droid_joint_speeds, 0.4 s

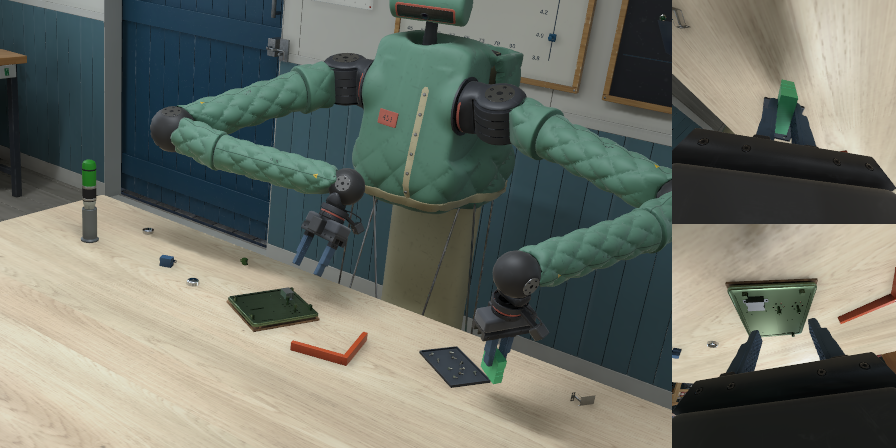R joints 78 25 -98 127 46 -99 115, 589 39 111, 48 -10 -87, 21 98 1, 66. L joints 65 75 -75 101 92 -88 -100, 663 559 102, -18 -12 -98, 82 -57 -8, 19. Torso joints 664. Base. Camera 2083 1067 898, -79 -51 -35, -57 82 9

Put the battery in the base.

[0.10, 0.00, 0.15, -0.09, 0.25, 0.48, -0.71, 0.40, 0.04, -0.29, 0.05, -0.02, 0.45, -0.33, 1.28, 0.90, 0.005, 0.000, 0.000, 0.000]
